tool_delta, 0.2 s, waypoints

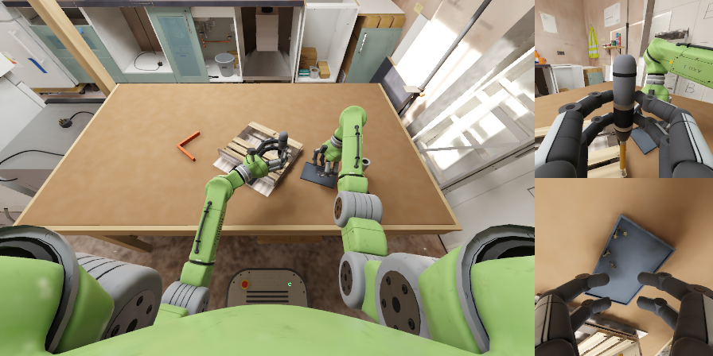R 228 657 452, -21 97 -12, 17 -9 -98, 34, tips 18 -25 131, 18 25 131, -18 25 131, -18 -25 131. L 48 498 433, 76 0 65, 65 0 -76, 22, tips 19 20 145, 18 -19 145, -18 -19 146, -18 20 146. Base. Head 0 58. Camera 1453, 0 85 53, 100 0 0

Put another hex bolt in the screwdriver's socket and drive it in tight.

R505499499502507498498t500501500i500498499m500499499r500502499 L501500500500500500485t500471485i499543473m499542475r499457474
